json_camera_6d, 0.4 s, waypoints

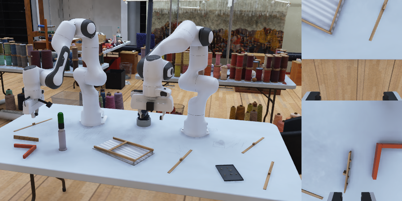R -678 83 1827, -1 96 29, -10 29 -95, 24. L 5 75 1480, -2 96 30, 98 8 -19, 80. Camera 808, 2 -95 -30
{"right": {"position": [-0.678, 0.083, 1.827], "rotation": [0.995, 0.040, -0.088, -0.096, 0.291, -0.952], "gripper": 0.024}, "left": {"position": [0.005, 0.075, 1.480], "rotation": [0.210, -0.285, 0.935, 0.977, 0.082, -0.195], "gripper": 0.080}}

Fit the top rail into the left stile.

{"right": {"position": [-0.690, 0.191, 1.867], "rotation": [0.976, 0.080, -0.204, -0.218, 0.283, -0.934], "gripper": 0.024}, "left": {"position": [0.005, 0.075, 1.480], "rotation": [0.210, -0.286, 0.935, 0.977, 0.082, -0.195], "gripper": 0.080}}
